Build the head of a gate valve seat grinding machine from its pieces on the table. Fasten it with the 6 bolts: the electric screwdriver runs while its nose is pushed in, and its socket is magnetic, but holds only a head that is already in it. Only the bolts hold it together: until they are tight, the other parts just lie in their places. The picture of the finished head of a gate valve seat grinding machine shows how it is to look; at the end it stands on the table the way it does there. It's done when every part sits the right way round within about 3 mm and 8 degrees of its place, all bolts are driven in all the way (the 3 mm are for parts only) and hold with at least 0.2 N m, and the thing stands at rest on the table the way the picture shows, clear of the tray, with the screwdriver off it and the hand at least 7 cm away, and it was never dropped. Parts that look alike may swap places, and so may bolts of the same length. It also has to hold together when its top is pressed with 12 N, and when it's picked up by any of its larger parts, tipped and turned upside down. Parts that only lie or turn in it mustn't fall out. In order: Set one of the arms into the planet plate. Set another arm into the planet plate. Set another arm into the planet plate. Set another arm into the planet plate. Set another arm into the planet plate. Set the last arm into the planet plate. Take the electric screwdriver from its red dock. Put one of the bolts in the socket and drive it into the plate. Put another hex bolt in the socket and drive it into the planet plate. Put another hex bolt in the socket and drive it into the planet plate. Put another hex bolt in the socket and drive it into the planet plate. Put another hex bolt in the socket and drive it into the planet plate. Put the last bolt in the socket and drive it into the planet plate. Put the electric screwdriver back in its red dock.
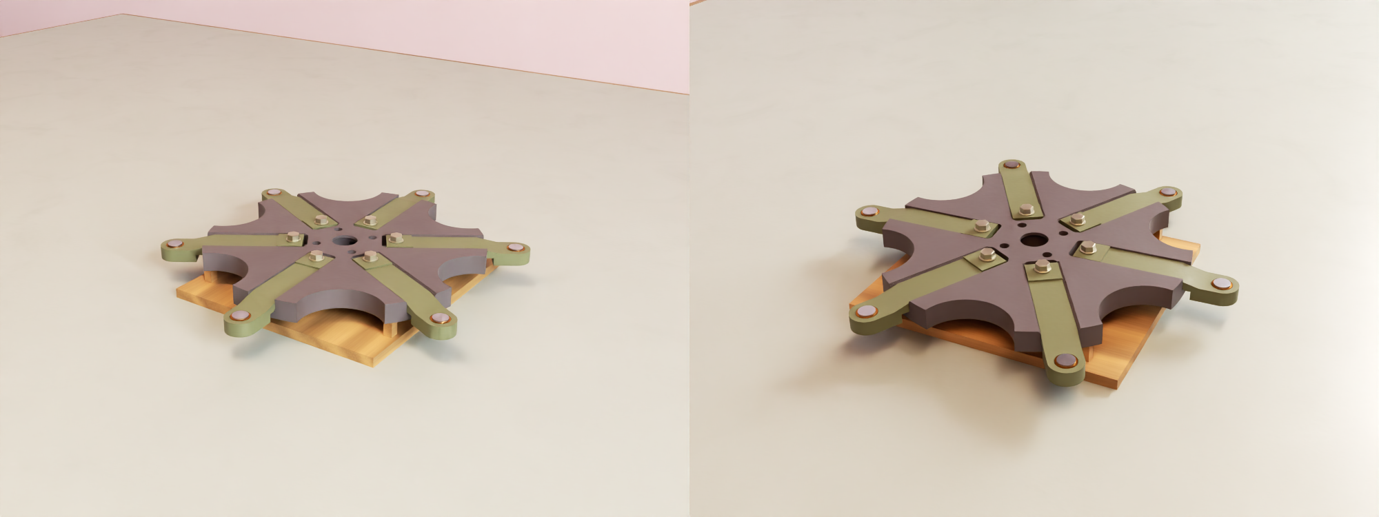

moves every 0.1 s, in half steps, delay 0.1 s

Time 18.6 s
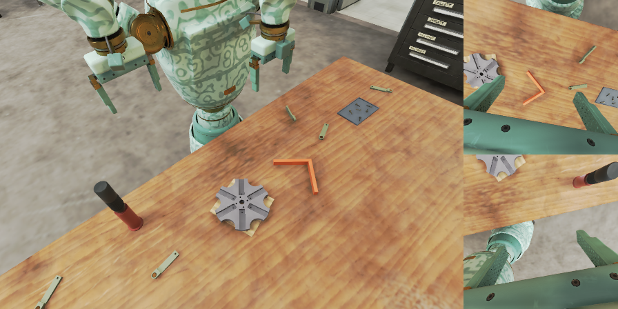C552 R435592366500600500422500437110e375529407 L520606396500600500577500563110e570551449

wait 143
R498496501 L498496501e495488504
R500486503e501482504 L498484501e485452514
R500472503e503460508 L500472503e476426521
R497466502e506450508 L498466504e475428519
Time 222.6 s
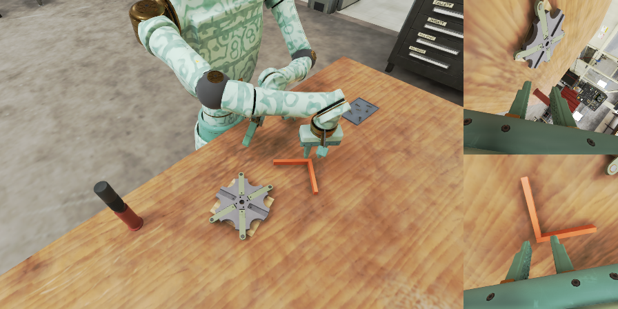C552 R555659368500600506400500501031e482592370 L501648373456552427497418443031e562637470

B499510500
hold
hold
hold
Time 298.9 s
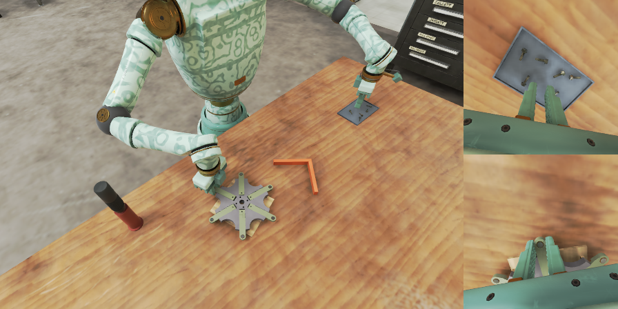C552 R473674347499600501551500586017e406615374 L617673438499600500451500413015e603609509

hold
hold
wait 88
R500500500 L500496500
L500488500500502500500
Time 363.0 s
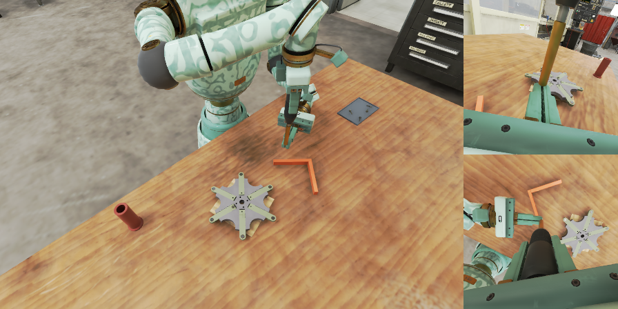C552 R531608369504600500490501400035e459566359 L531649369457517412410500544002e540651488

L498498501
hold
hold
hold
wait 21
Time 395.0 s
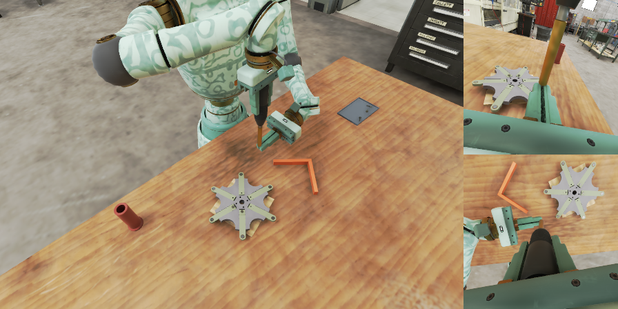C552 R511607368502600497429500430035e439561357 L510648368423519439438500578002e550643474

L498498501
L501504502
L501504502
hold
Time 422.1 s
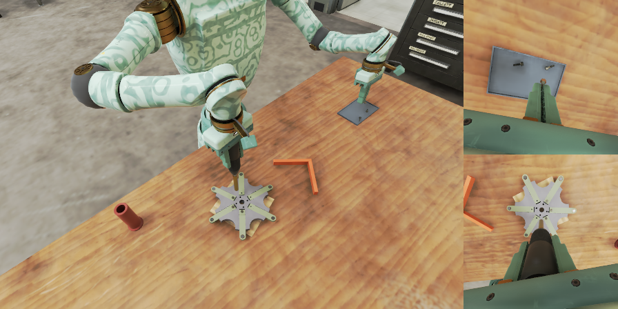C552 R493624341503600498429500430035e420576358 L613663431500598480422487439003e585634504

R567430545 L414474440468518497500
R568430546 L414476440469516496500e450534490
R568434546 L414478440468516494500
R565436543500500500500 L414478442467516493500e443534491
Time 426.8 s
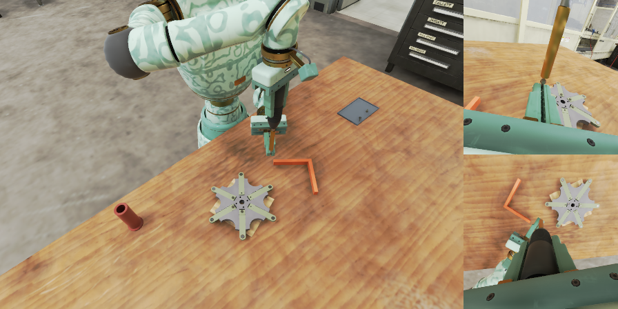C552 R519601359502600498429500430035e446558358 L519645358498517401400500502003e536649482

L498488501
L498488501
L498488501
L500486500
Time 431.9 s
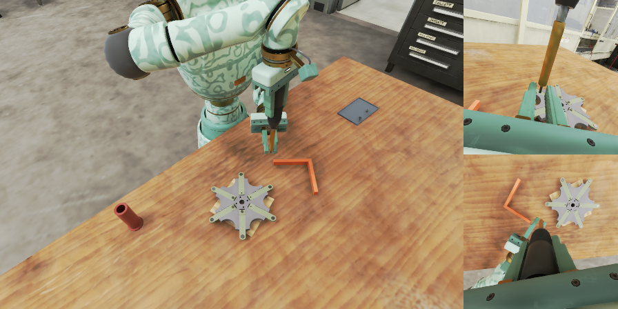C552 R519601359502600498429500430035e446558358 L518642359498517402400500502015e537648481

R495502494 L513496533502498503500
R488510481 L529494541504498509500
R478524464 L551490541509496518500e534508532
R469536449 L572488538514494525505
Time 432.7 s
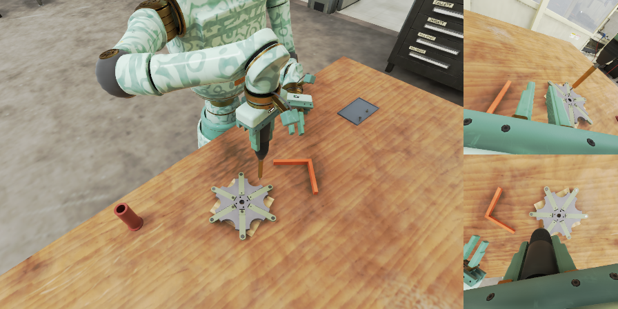C552 R509614341503600498429501430035e438568356 L542638373498532405404472492020e550650491

R467550450 L600490529522484539500e542486499
R478542464 L603492533523482537500
R487534480 L601494537526478538500
R496524495 L598494536527476539500e540480490
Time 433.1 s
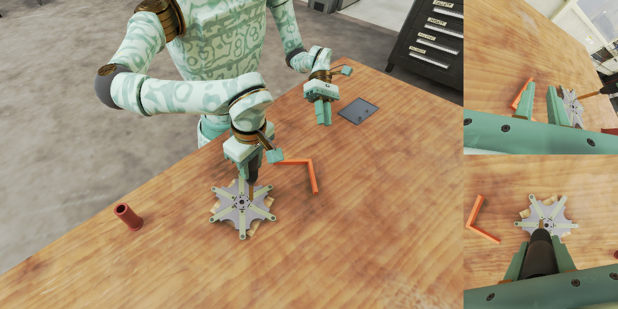C552 R502625330502600498429500430035e433575356 L564637380498547412418449474020e560647492

R500514503 L599498538527474539500
R500508503 L599502541527470539505
L597504545529466541500e544472492
L595508549530462540500
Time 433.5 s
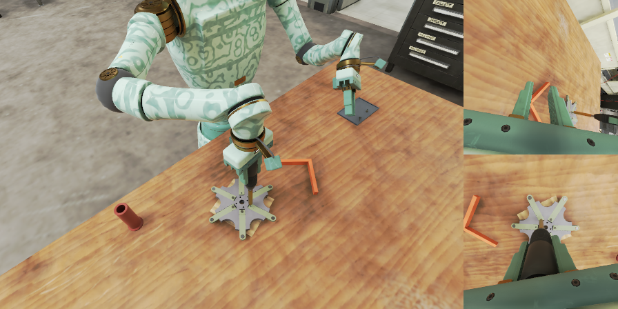C552 R502629330502600498429500430035e433578356 L586637389499564423445435447025e570642490

L590510550532460539500
L588514554533456537500e545466496
L580518555532452536500
L571520557531452531500
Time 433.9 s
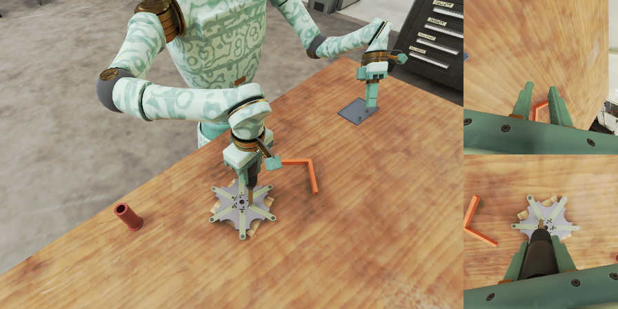C552 R502628330502600498429500430035e433578356 L603639398499578437480438424025e580635489

L565524559532450529500
L559530561533448527500e528474507
L550534563533444523500
L543536563533444520500
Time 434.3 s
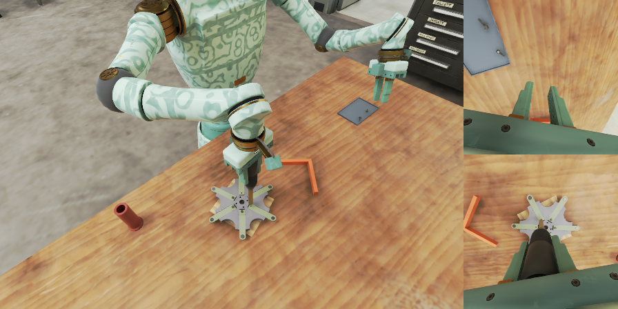C552 R502628330502600498429500430035e433578356 L619646413499592460529462412025e587629491

L536540563532444519500
L528542564531442514500
L520546563530442510500e505498514
L513548560530446507500
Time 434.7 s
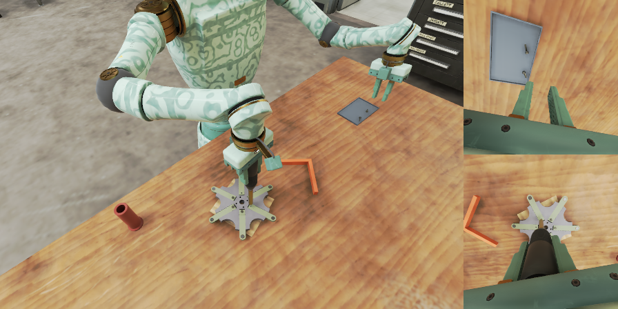C552 R502628330502600498429500430035e433578356 L626655426500598482568487428025e591625494

L507554552525456503500
L506556541518466501500
L501550524511478502500
L498542511506490501500
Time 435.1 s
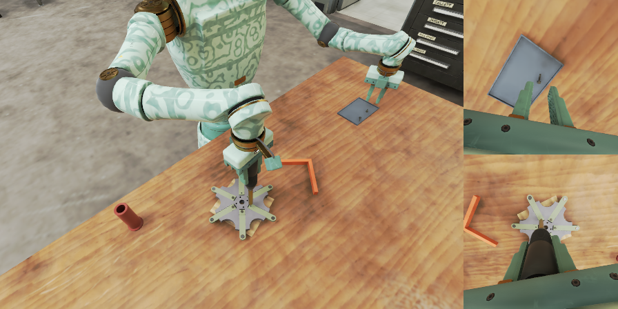C552 R502628330502600498429500430035e433578356 L628667436500600499587500451025e590627497

L499532506
L500518503
L500508500
hold
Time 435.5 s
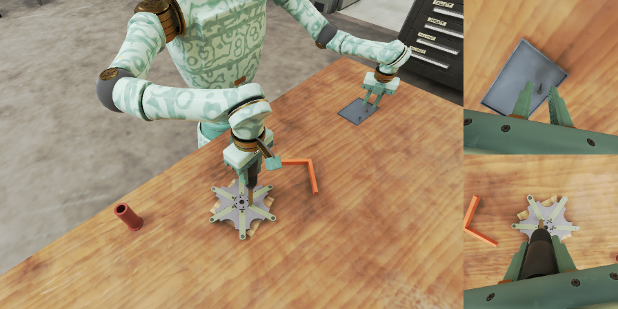C552 R502628330502600498429500430035e433578356 L628673437499600500588501453025e589628497

hold
hold
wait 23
R500500500
R500504500
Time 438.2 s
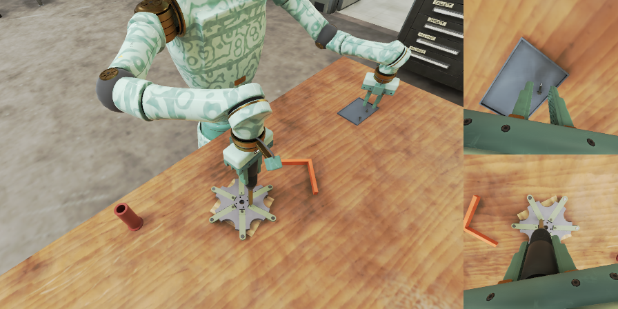C552 R502628330502600498429500430035e433578356 L628673437500600500588500453025e589628497

R500504500
R500502500
R501502502
R500502503
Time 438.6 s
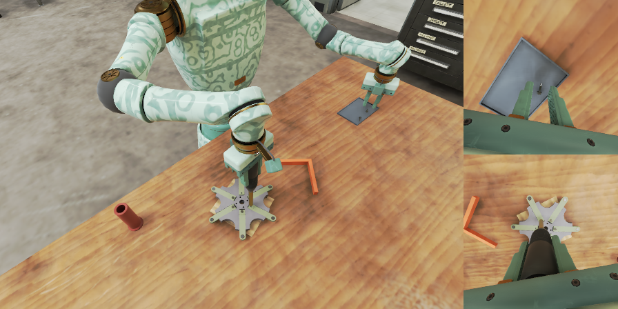C552 R502630330502600498429500430035e433578356 L628673437500600500588500453025e589628497

R498496501
hold
hold
hold
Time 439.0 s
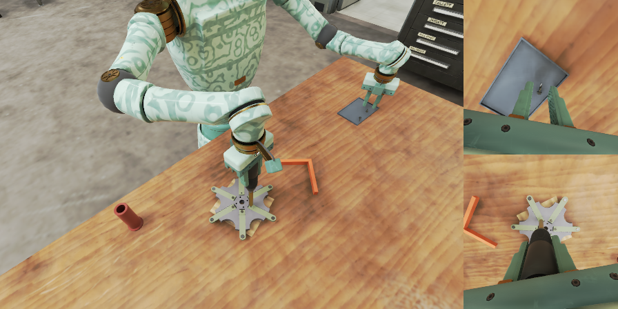C552 R502630330502600498429500430035e433578356 L628673437500600500588501453025e589629497

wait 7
R500494503
hold
hold
hold
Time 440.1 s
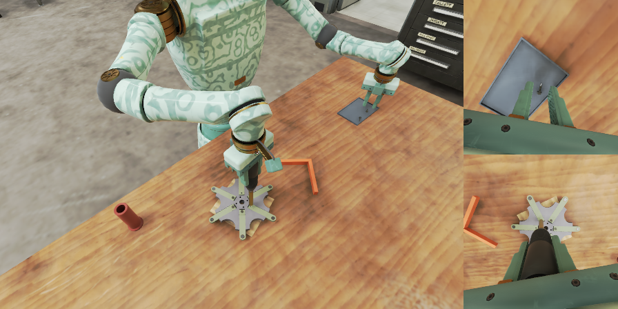C552 R502630330502600498429500430035e433578356 L628673437500600500588500453025e589628497

R500498500
R501500502
R500502503
R498496501
hold
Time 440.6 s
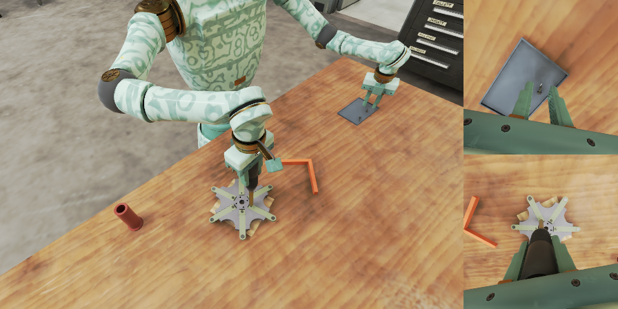C552 R503630330502600498429500430035e433578356 L628673437500600500588500453025e589628497

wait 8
R500496503
hold
R500494503
hold
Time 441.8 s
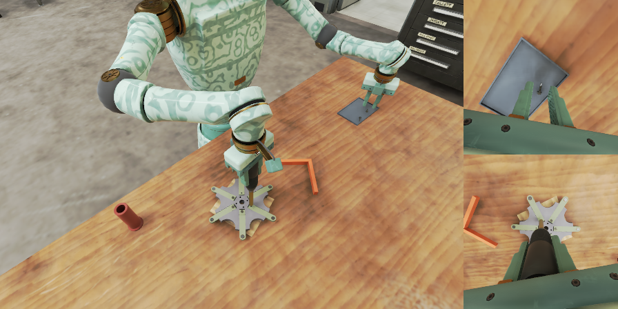C552 R503630330502600498429500430035e433578356 L628673437500600500588500453025e589628497

hold
R498498501
R498500501
R498502501
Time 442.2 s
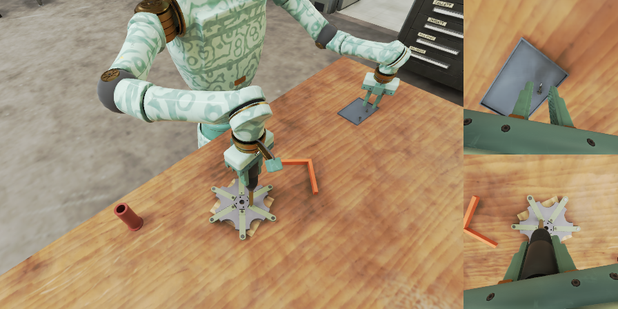C552 R503630330502600498429500430035e433578356 L628673437500600500588500453025e589628497

hold
R500500503
R500502503
R498504501
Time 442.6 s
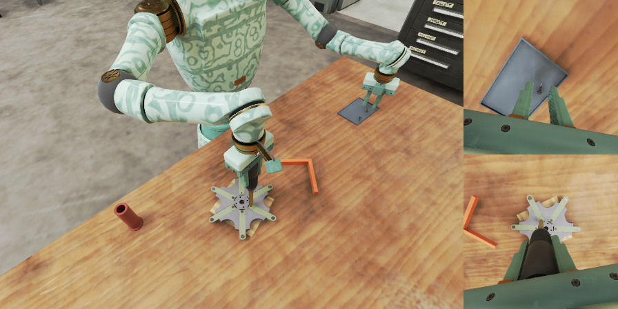C552 R502631330502600498429500430035e433579356 L628673437500600500588500453025e589628497

R498504501
R498502501
R498500501
R500500500
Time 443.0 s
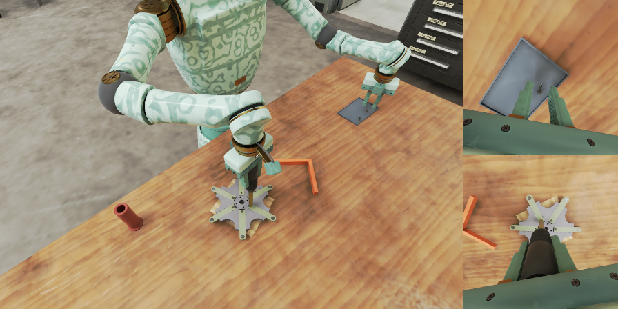C552 R502632330502600498429500430035e433580356 L628673437500600500588500453025e589628497

R501500502
R500500503
R498496501
hold
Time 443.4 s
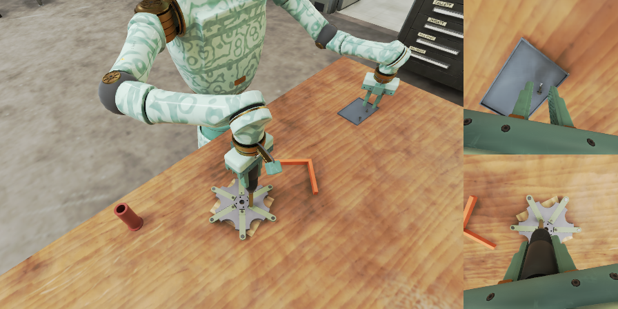C552 R502632330502600497429500430035e433580356 L628673437500600500588500453025e589628497

hold
hold
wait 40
L498498501500500500503
R500498503 L498500501
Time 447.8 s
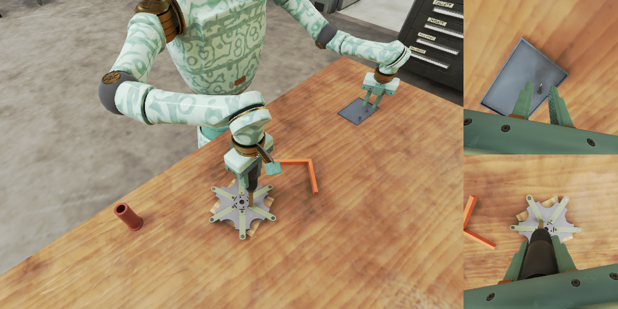C552 R502632330502600498429500430035e433580356 L628673437500600500588501453026e589628497

R500502503 L500502500500500500490
R498504501 L500506500
R498508501 L500508500499502498496
R500510500 L499510498
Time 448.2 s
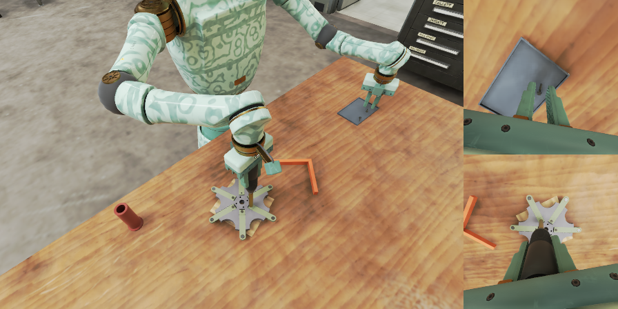C552 R502633330503600497429500430035e433580356 L628674437500600500588500453014e589629497

R500510500 L500510500
R498510501 L500510500498502501500
L500510500
R498508501 L500508500500500500500
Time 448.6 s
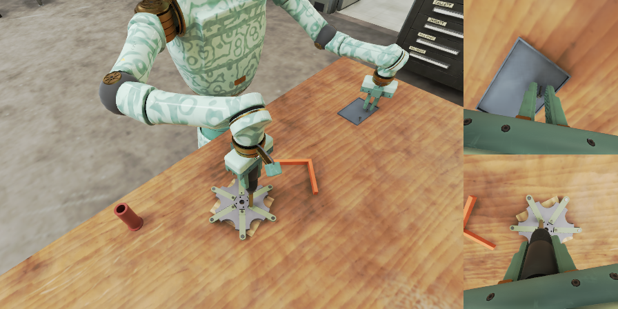C552 R502633330502600498429500430035e433580356 L628676437500600499588500452014e588629497

L499506498
R500508500 L500506500
L500506500
R498508501
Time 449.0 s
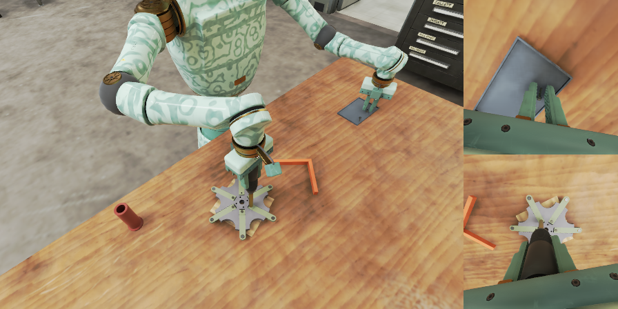C552 R502634330502600498429500430035e433580356 L628678437500600500588500452014e588630497

hold
hold
L500500500500500500494
R500508500
